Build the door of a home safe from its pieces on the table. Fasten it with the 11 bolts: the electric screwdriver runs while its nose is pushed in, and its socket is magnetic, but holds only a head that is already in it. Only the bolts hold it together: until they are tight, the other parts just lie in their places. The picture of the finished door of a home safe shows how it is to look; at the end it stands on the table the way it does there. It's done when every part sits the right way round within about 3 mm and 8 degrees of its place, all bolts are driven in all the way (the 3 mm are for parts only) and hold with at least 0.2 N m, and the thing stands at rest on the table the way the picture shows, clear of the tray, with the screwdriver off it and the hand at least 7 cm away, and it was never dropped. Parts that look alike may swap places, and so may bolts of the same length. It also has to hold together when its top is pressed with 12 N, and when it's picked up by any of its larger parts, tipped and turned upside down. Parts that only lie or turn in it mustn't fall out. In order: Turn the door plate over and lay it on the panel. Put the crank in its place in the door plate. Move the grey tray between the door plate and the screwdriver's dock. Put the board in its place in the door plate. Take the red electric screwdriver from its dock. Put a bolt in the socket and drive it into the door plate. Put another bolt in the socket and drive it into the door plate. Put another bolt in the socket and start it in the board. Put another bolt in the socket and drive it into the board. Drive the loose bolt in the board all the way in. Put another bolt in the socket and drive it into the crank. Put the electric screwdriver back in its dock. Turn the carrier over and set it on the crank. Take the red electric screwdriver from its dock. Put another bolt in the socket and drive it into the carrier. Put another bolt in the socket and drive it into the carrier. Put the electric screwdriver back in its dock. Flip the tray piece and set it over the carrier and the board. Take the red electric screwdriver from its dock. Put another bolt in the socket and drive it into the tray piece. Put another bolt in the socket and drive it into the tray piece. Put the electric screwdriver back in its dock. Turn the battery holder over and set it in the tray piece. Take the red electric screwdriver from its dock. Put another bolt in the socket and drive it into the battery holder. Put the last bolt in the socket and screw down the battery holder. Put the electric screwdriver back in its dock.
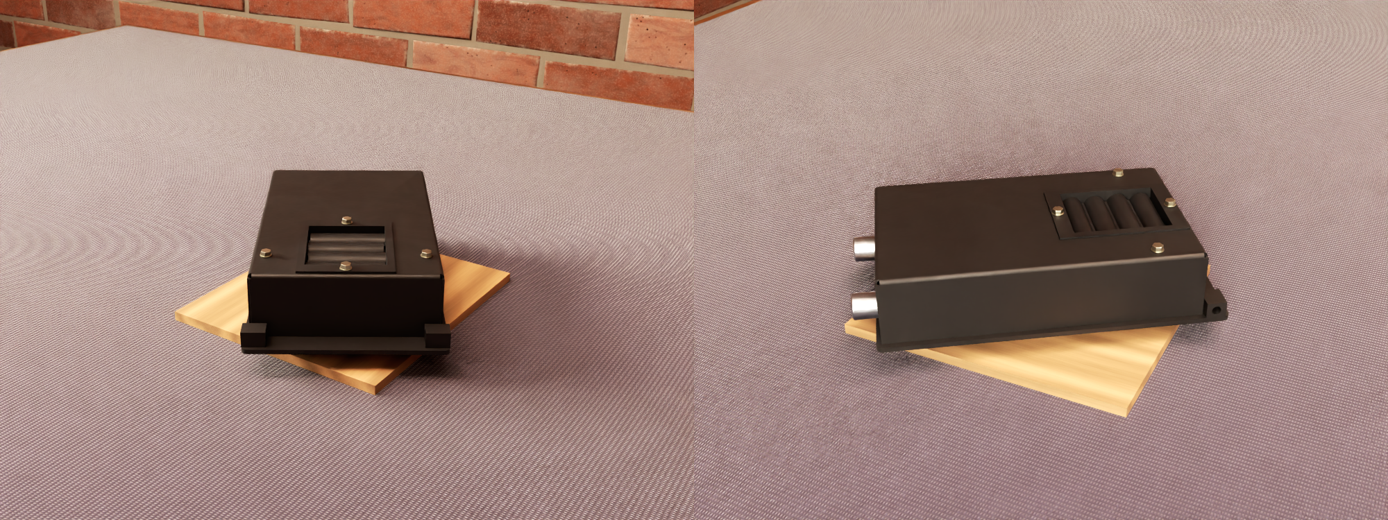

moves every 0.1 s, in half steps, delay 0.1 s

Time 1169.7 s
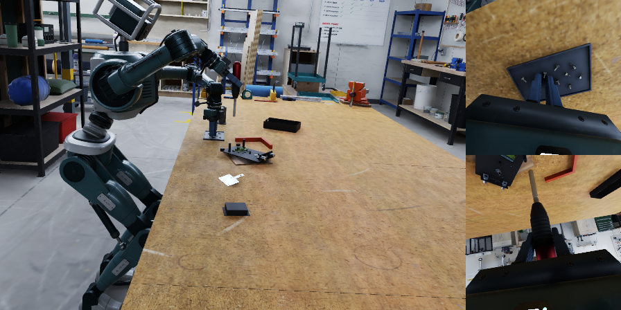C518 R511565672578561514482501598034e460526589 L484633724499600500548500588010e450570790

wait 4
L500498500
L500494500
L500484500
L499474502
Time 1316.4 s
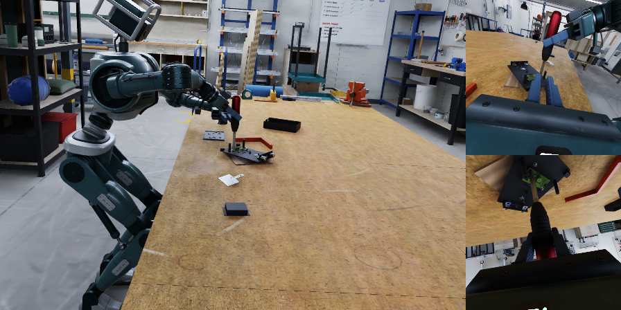C518 R512595655579560515482500598034e461550573 L501606692521504402402499479012e431603792

hold
hold
R500508500
R498510499
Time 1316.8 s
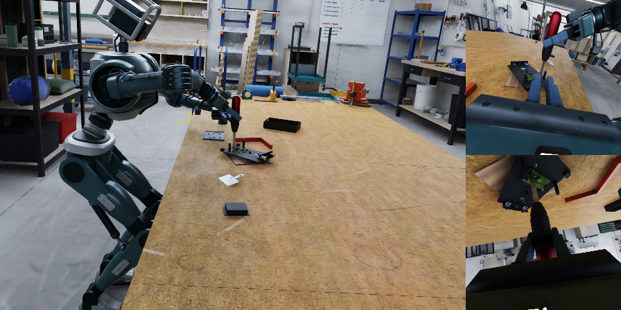C518 R512595655579560515482500598034e461550573 L501606692521504402402499479012e431603792

hold
hold
hold
R501510498
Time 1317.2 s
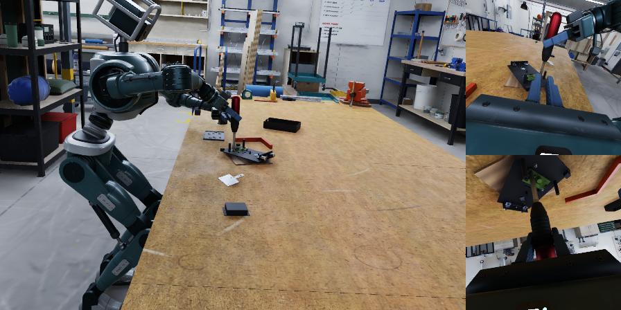C518 R512596655579560515482500598034e461550573 L501606692521504402402499479012e431603792

hold
hold
hold
R500510500
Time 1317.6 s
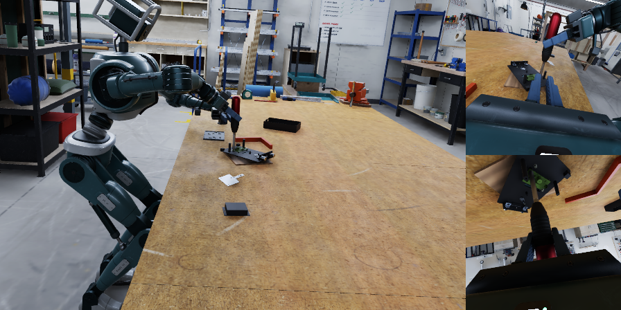C518 R512596655579560515482500598034e461550573 L501606692521504402402499479012e431603792

hold
hold
hold
hold
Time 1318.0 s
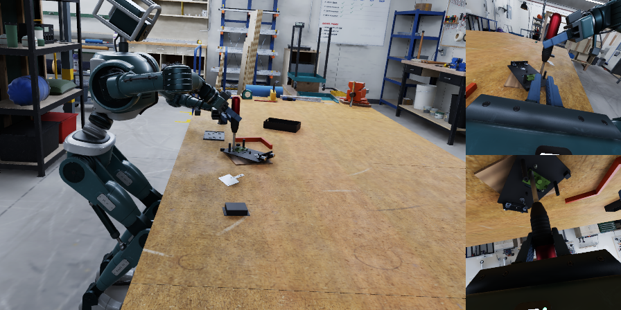C518 R512596655579560515482500598034e461550573 L501606692521504402402499479012e431603792

hold
R498510499
hold
hold
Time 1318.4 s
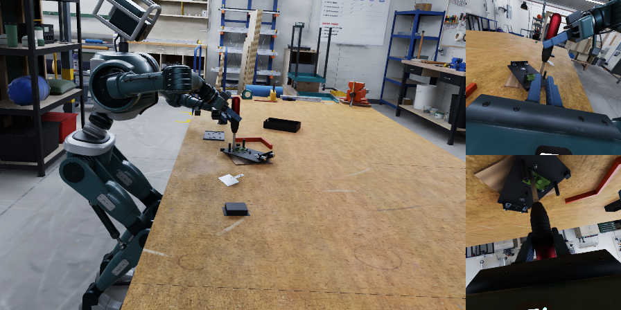C518 R512596655579560515482500598034e461550573 L501606692521504402402499479012e431603792

hold
R500510500
hold
hold
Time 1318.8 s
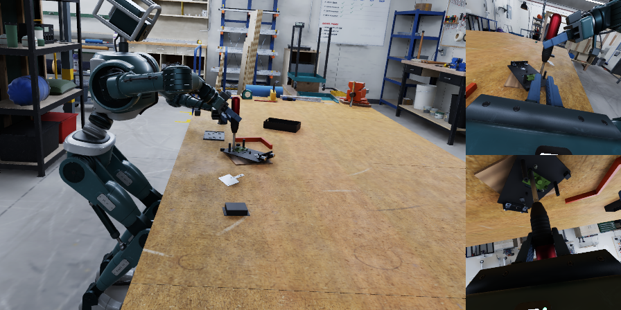C518 R512596655579560515482500598034e461550573 L501606692521504402402499479012e431603792

R499510497
R499510497
hold
hold
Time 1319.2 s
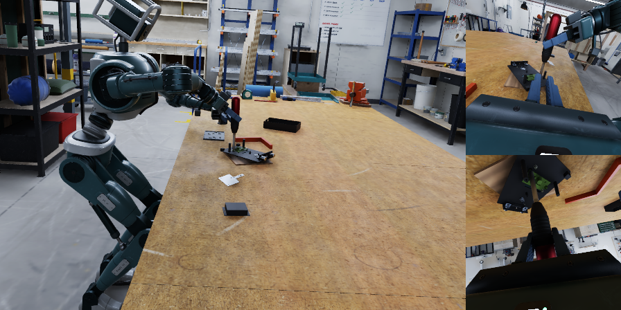C518 R512596655579560515481500598034e461551573 L501606692521504402402499479012e431603792

hold
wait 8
R500508500
R500506500
R500500500
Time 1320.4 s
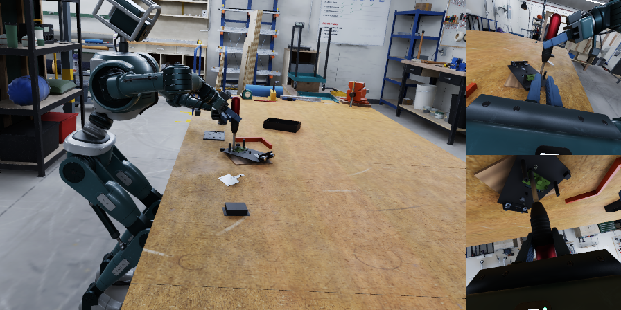C518 R512596655579560515482500598034e461550573 L501606692521504402402499479012e431603792

R500496500
R500494500
R500494500
R500492500
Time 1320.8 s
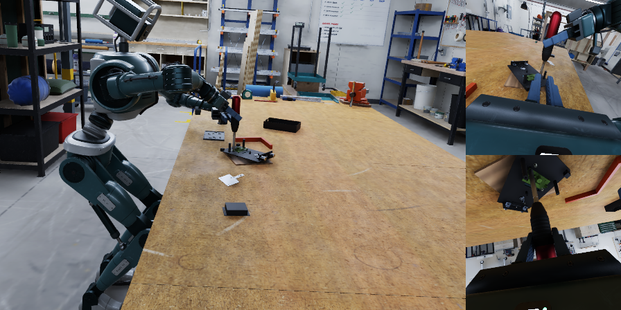C518 R513595655578560515482500598034e461550573 L501606692521504402402499479012e431603792

R500488500
R500486500
R498490499
R498482499
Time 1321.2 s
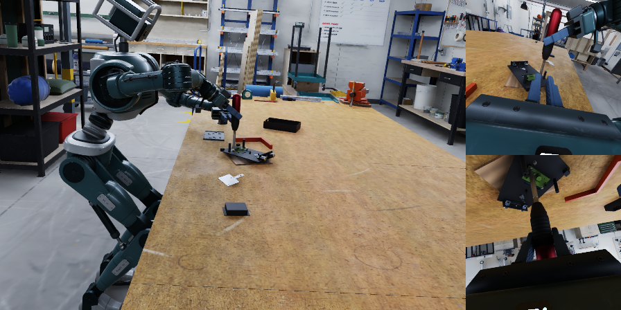C518 R513594655578561514482500598034e461549573 L501606692521504402402499479012e431603792

R500464500
R507448504
R518444509
R534456518
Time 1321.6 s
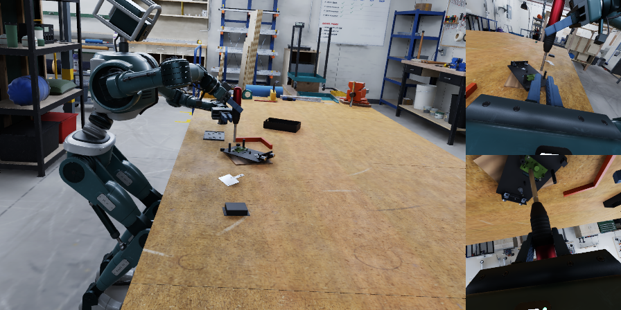C518 R514586656578561514482500598034e460546573 L501606692521504402402499479012e431603792

R550478526
R552506527
R541530522
R524542511
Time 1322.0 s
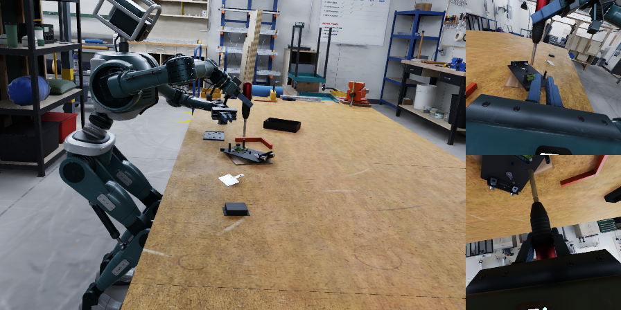C518 R524583661578561514482500598034e463544579 L501606692521504402402499479012e431603792

R509542504
R500532500
R497518501
R498508499
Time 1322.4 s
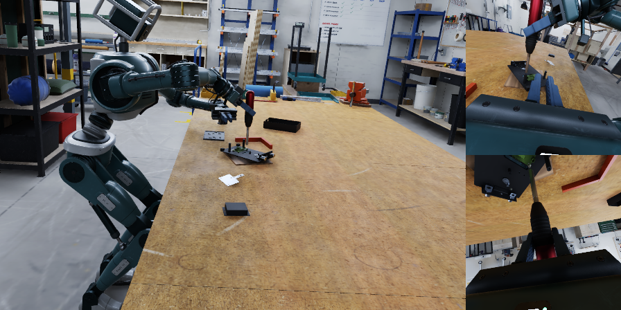C518 R526591662578561514482500598034e466548581 L501606692521504402402499479012e431603792

R498502499
hold
hold
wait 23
R502502501
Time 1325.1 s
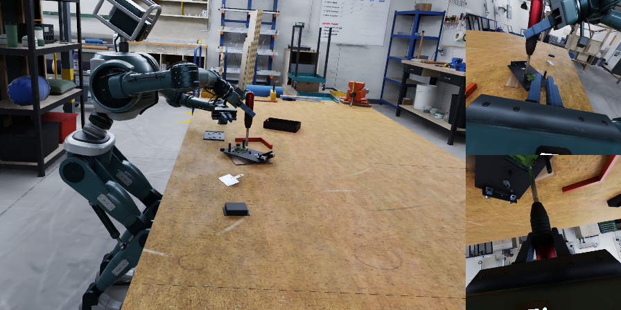C518 R526592662578561514482500598034e466549581 L501606692521504402402499479012e431603792

R502506501
R500508500
R500506500
R500506500
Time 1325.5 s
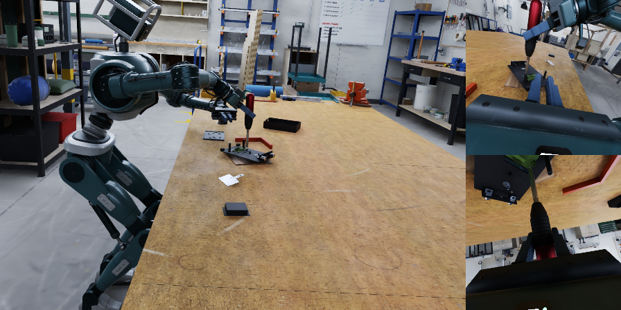C518 R526594662578561514482500598034e466550581 L501606692521504402402499479012e431603792

R500506500
R499508502
R499508502
R500498500
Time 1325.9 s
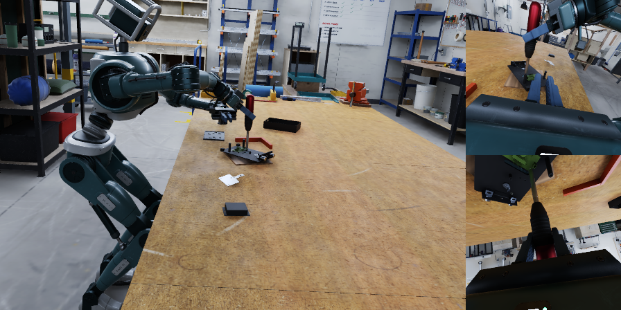C518 R526595662578561514482501598034e466551581 L501606692521504402402499479012e431603792

R500498500
hold
hold
hold
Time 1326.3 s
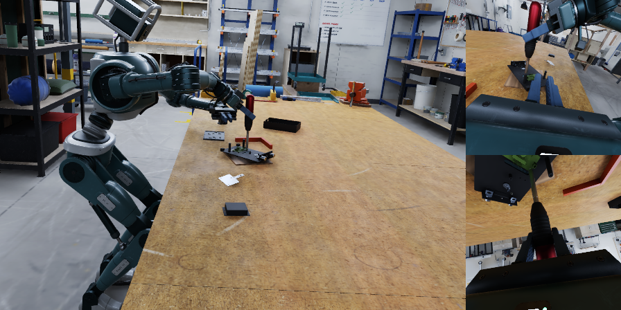C518 R526595662578561514482500598034e466551581 L501606692521504402402499479012e431603792

hold
hold
R500502500
R498506499
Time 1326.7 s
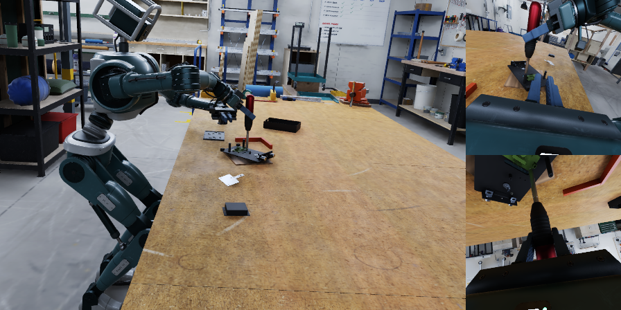C518 R526595662578561514482500598034e466551581 L501606692521504402402499479012e431603792

R498508499
R500510500
hold
R500510500
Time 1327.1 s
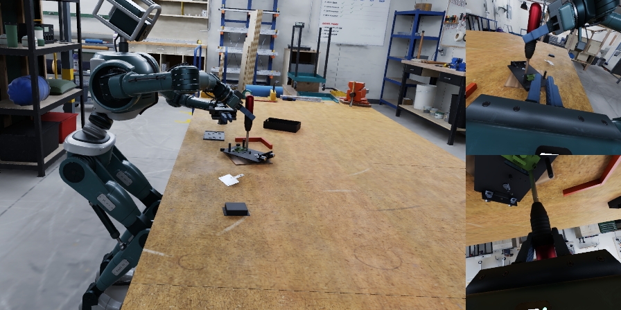C518 R526595662579560514482500598034e466551581 L501606692521504402402499479012e431603792

hold
R498510499
hold
R500512500
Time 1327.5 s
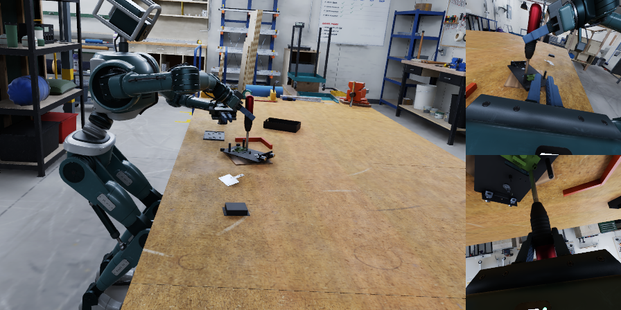C518 R526595662579560514482500598034e466551581 L501606692521504402402499479012e431603792

hold
hold
hold
R498512499
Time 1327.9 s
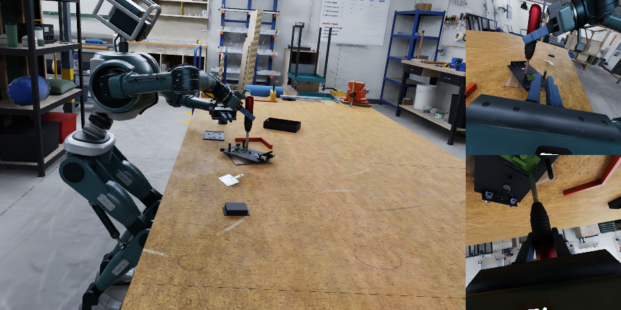C518 R526596662579560514482501598034e466551581 L501606692521504402402499479012e431603792

hold
hold
hold
R500512500
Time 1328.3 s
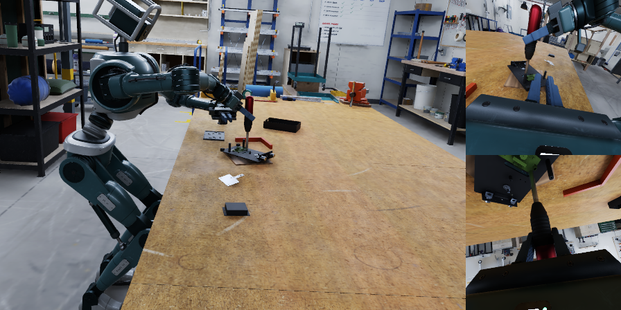C518 R526596662579560514482501598034e466552581 L501606692521504402402499479012e431603792

hold
hold
R500512500
hold
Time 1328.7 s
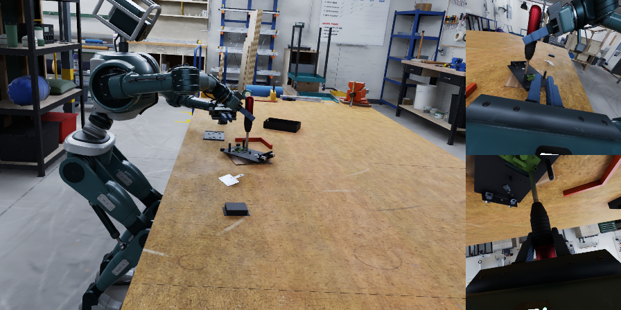C518 R526596662579560514482501598034e467552581 L501606692521504402402499479012e431603792

R498512499
R498512499
hold
hold
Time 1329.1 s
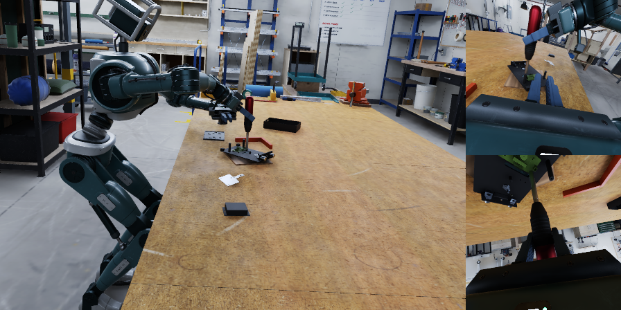C518 R526596662579560515481501598034e466552580 L501606692521504402402499479012e431603792

R500514500
hold
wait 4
Re506564494
hold
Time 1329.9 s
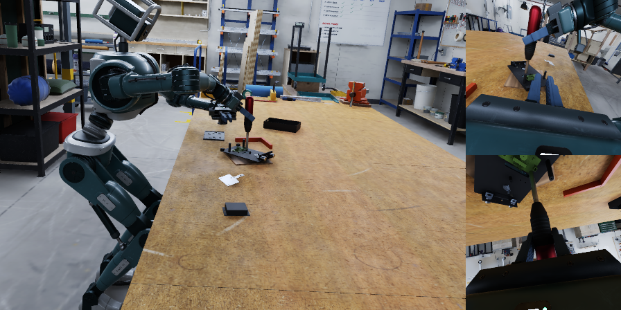C518 R526596662579560514482501598034e467552581 L501606692521504402402499479012e431603792

hold
hold
hold
hold
